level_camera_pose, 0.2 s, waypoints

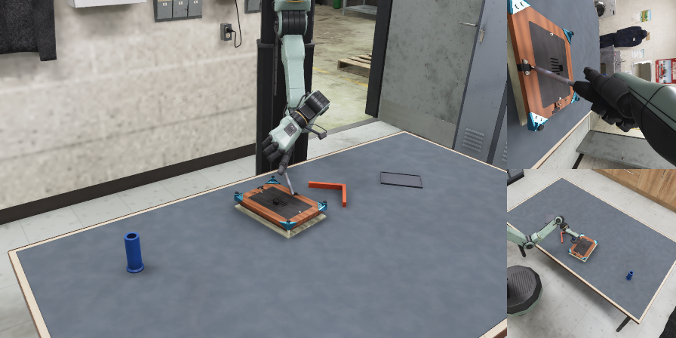R 39 694 1474, -66 73 18, -32 -6 -95, 0, tips 81 114 95, 28 40 88, 7 36 72, -16 36 60. Base. Camera 836, 0 44 90, 100 -1 0
R510674619434573518468494405000t500500500i500500500m500500500r500500500 B500500500

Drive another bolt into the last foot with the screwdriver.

R514669616425562524468499405000t498500501i500501493m500505497r500503498
